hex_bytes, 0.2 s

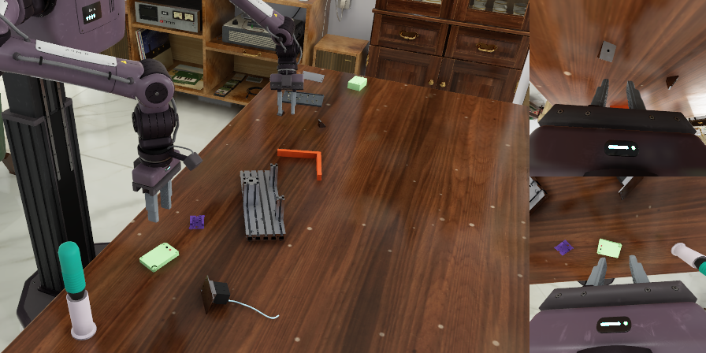R -189 700 942, 0 100 -1, -37 -1 -93, 41. L 110 836 1707, 2 84 -54, 99 -7 -8, 32. Base. Camera 873, 2 54 84, 100 -4 0

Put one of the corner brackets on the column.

800800800800800800A138F479F7129589D0A1DB68800800800
